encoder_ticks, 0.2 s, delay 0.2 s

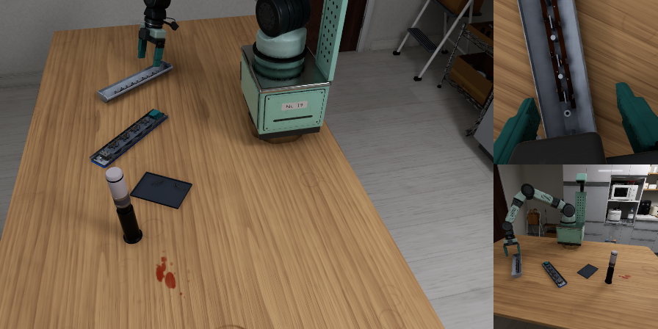R joints 67 61 24 91 -2 30 -89, 396 -397 71, 28 19 -94, 58 -81 0, 81. Camera 345 1025 859, -17 -70 -70, -98 22 2
2807,2745,2316,3080,2028,2391,1037,81

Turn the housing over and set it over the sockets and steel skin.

3032,2832,2464,3078,2094,2453,826,81
